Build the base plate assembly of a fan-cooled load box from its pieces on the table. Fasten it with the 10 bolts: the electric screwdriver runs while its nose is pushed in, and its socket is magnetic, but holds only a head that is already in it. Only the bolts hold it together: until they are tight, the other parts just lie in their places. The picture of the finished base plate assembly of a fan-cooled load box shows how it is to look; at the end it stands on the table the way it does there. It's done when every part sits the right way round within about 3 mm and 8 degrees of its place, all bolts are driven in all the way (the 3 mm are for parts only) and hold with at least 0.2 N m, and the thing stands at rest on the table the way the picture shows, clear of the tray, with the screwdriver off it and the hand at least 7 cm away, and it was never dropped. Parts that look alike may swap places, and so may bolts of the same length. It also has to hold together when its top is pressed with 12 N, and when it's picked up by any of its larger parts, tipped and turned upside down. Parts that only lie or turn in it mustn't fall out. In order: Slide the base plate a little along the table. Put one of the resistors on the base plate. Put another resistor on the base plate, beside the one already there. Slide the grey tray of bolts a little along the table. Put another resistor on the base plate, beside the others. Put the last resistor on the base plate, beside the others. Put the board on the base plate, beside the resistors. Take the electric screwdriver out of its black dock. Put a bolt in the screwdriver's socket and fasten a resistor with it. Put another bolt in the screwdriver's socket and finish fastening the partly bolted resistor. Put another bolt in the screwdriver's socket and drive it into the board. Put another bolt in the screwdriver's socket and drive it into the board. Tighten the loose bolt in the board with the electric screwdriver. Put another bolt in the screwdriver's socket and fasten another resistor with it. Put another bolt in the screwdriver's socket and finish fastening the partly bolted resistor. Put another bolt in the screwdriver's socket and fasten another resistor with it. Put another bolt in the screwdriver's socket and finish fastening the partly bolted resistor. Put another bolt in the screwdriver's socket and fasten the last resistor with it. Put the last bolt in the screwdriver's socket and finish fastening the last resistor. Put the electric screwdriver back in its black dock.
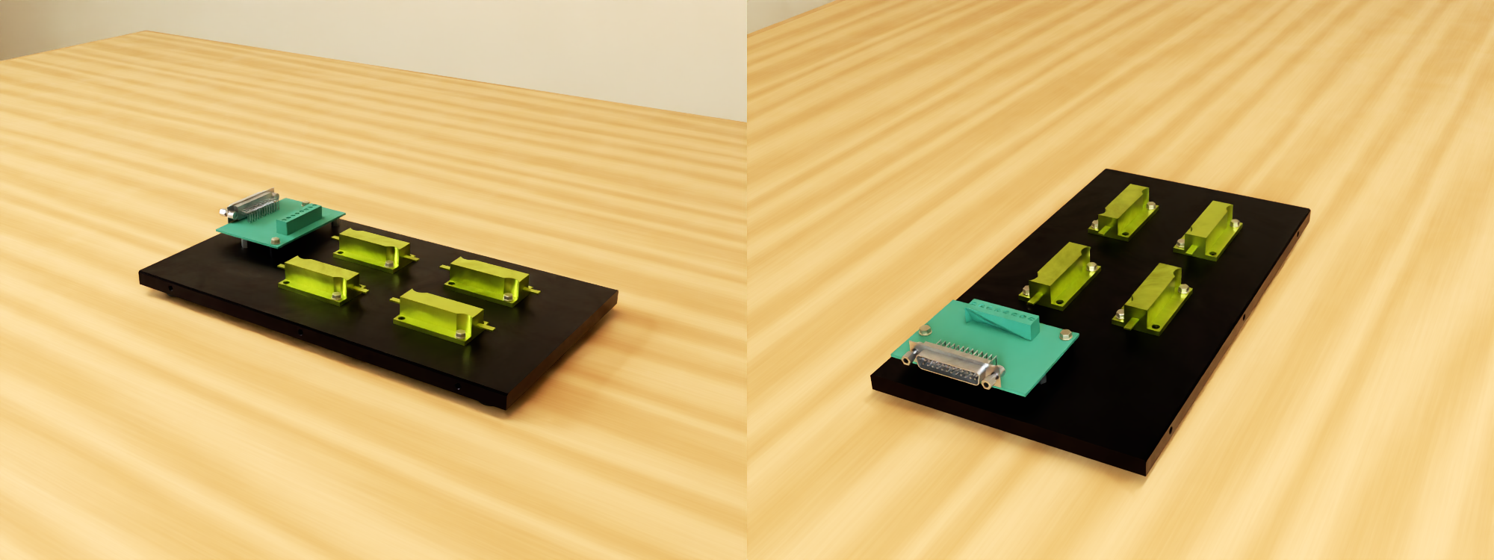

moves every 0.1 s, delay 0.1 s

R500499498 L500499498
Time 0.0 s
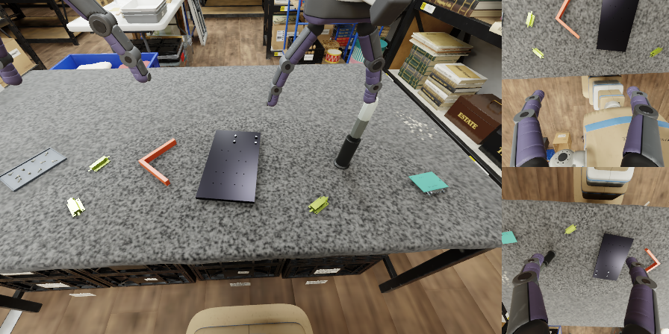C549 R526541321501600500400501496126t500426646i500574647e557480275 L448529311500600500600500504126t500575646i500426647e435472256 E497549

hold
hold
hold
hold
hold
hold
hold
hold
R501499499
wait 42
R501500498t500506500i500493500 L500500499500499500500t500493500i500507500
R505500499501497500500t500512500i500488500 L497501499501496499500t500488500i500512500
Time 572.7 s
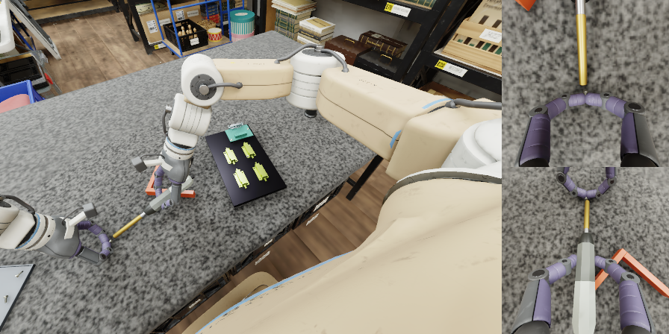C552 R446614314457586471441498581020t500482646i500518645e529551340 L415628292524595518560500420000t500507629i500494630e383544230 E463552

R501497500500501500500 L501498499
hold
hold
R501498499 L500499499
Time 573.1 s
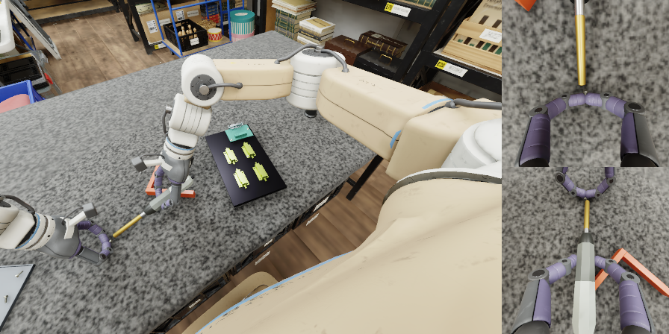C552 R446614315457586471442498581020t500482646i500518645e529551340 L415628292524595518560500420000t500507629i500494630e383544230 E463552

hold
L501500499
Ri500455471 L501501499
hold
L501500499
hold
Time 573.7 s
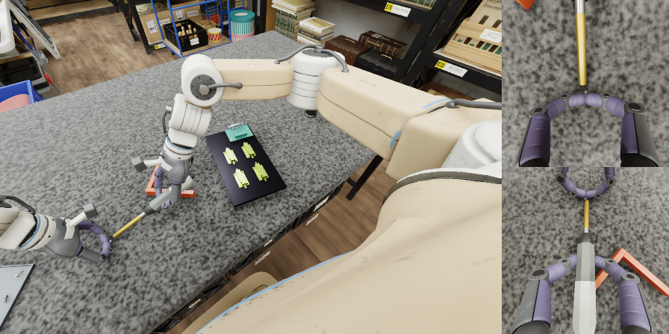C552 R446614314457586471442498581020t500482646i500518646e529551340 L415629292524595518560500420000t500507629i500494630e383544230 E463552

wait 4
Le502512500
hold
hold
hold
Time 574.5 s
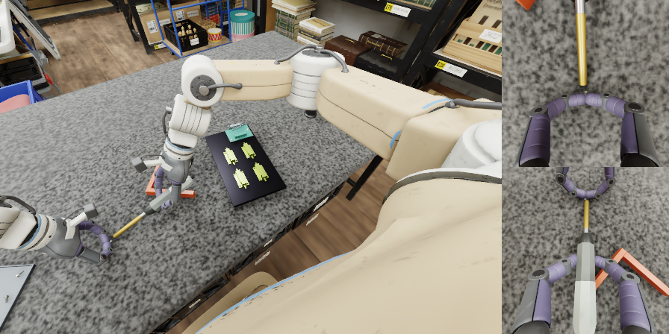C552 R446615315457586471442498581020t500482646i500518646e529551340 L415629292524595518560500420000t500507629i500494630e383547230 E463552

hold
hold
hold
hold
Li500513490
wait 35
R501499498t500534480
R502502496
R501503495
R499501496t500533481
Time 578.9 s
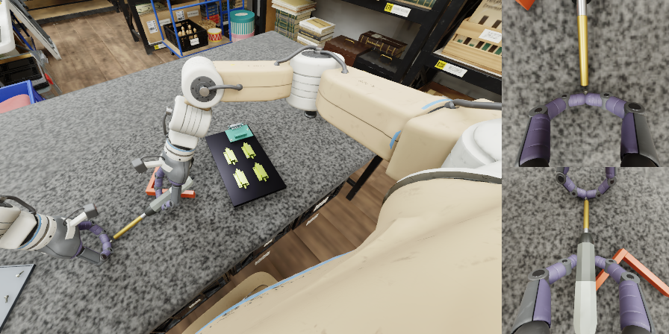C552 R446616314457586471442498581020t500482645i500519646e529552340 L415629292524595518560500420000t500507629i500494630e383547230 E463552

R498499497
R498499497
R498499497
R498498497
